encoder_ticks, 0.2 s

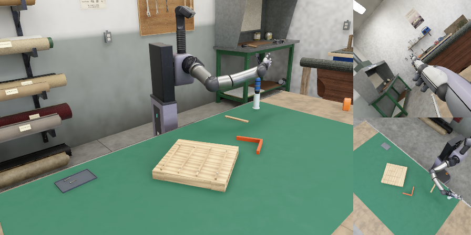R joints 137 107 55 96 -15 -51 12, 448 -353 324, 18 98 8, 98 -18 3, 0, tips 54 80 67, 19 68 88, 4 70 93, -11 66 89. Torso joints 683. Base. Camera -767 -1781 654, 36 86 -37, 91 -41 -4
3603,3266,2678,3135,1880,1469,2188,0,54,80,67,19,68,88,4,70,93,-11,66,89,683,0,0,2048

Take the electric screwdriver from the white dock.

3604,3269,2666,3137,1886,1471,2174,1,54,81,67,19,67,89,4,71,94,-11,66,89,683,0,0,2048
